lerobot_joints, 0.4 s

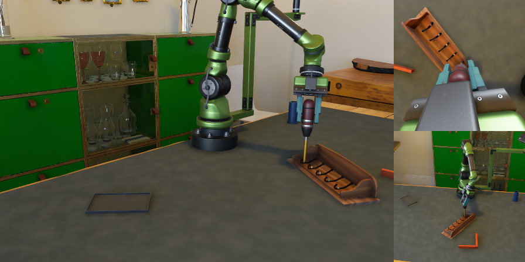R joints -12 6 7 120 -45 62 78, 352 33 157, 19 -32 -93, -86 -52 0, 38. Camera 920 -933 443, -71 65 -29, 68 74 0
{"j1.pos": -12.1, "j2.pos": 6.3, "j3.pos": 6.5, "j4.pos": 120.0, "j5.pos": -44.7, "j6.pos": 61.6, "j7.pos": 77.8, "grip.pos": 41}

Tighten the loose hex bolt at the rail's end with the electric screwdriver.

{"j1.pos": -12.1, "j2.pos": 6.2, "j3.pos": 6.5, "j4.pos": 119.9, "j5.pos": -44.7, "j6.pos": 61.7, "j7.pos": 77.7, "grip.pos": 0}
